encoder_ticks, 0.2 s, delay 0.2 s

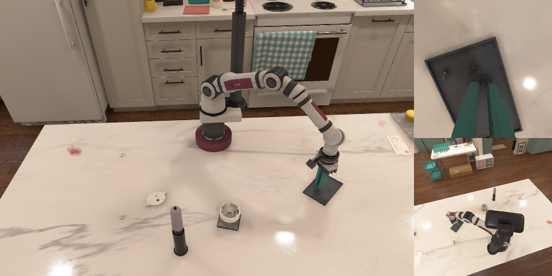R joints -51 59 68 -17 62 -76, 323 399 28, 0 0 -100, -94 -35 0, 11. Camera 1133 -48 964, -77 1 -64, 3 100 -2
1468,2723,2824,1859,2750,1178,11

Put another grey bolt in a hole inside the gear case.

1467,2744,2815,1865,2732,1185,11
